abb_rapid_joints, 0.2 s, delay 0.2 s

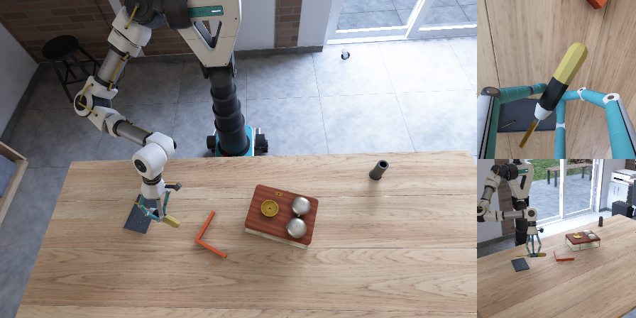R joints 44 43 -65 112 35 -92 86, 585 -228 821, 31 -16 -93, 84 -42 35, 19, tips 0 -24 199, 4 11 195, -5 11 195. Torso joints 395. Base. Camera 908 167 1808, -49 -9 -86, -2 100 -9
MoveAbsJ [44.2,43.2,-65.4,112.2,35.2,-91.9,86.5], vmax, fine, tool0;
g_MoveTo 19.1;
Set_thumb [0.0,-23.5,198.5];
Set_index [4.5,11.2,195.1];
Set_middle [-4.7,11.3,195.1];
Set_torso [395.1];
Set_base [0.0,0.0,0.0];

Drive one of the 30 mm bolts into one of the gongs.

MoveAbsJ [38.8,42.1,-59.8,108.8,25.2,-89.3,110.3], vmax, fine, tool0;
g_MoveTo 18.9;
Set_thumb [0.0,9.4,186.6];
Set_index [-16.8,-10.0,182.2];
Set_middle [16.6,-10.0,182.3];
Set_base [-0.1,0.0,0.0];
